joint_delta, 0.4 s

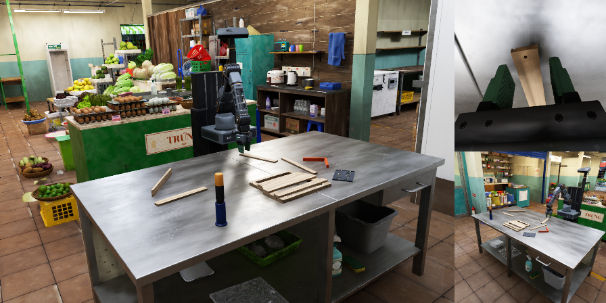R joints 15 33 118 0 29 -29, 439 -103 797, -1 0 -100, -25 97 0, 49. Torso joints 455. Base. Camera 2202 -1342 1415, -81 51 -28, 54 84 -4

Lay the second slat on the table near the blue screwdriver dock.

R497539479496478506500 B500500500
